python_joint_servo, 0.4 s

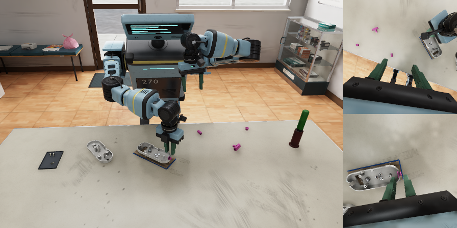R joints 119 -2 -90 56 -91 87 -87, 594 40 79, 0 2 -100, 57 82 2, 21. L joints 147 36 -84 113 111 -105 86, 429 152 306, 11 9 -99, 13 -99 -7, 66. Torso joints 342. Camera 1402 -4 785, -84 5 -54, 6 100 0
right.servo_j([2.073, -0.036, -1.575, 0.977, -1.597, 1.524, -1.517])
right.gripper.move(0.021)
left.servo_j([2.566, 0.631, -1.460, 1.967, 1.936, -1.831, 1.505])
left.gripper.move(0.066)
torso.move(0.342)

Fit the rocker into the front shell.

right.servo_j([2.081, -0.041, -1.568, 0.967, -1.587, 1.536, -1.523])
left.servo_j([2.502, 0.777, -1.583, 2.167, 1.663, -1.789, 1.653])
left.gripper.move(0.026)
torso.move(0.340)
